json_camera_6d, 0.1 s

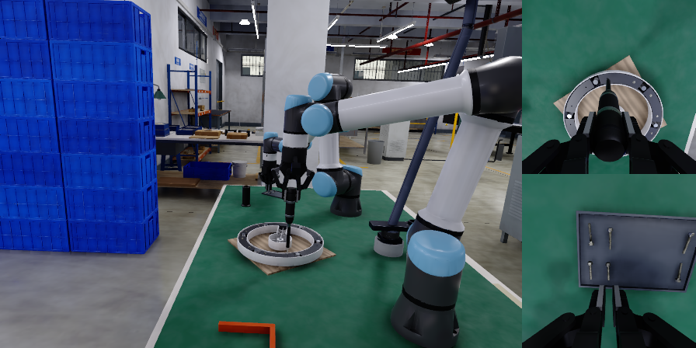R 42 67 1870, -4 97 23, 83 16 -53, 8. L 93 61 1045, -5 97 24, -100 -5 0, 29. Camera 542, 3 -97 -23
{"right": {"position": [0.042, 0.067, 1.870], "rotation": [0.553, -0.174, 0.815, 0.833, 0.158, -0.531], "gripper": 0.008}, "left": {"position": [0.093, 0.061, 1.045], "rotation": [-0.014, 0.239, -0.971, -0.999, -0.054, 0.002], "gripper": 0.029}}

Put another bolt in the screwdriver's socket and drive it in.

{"right": {"position": [0.042, 0.068, 1.871], "rotation": [0.549, -0.171, 0.818, 0.835, 0.155, -0.528], "gripper": 0.009}, "left": {"position": [0.094, 0.061, 1.045], "rotation": [-0.013, 0.241, -0.970, -0.999, -0.050, 0.001], "gripper": 0.000}}
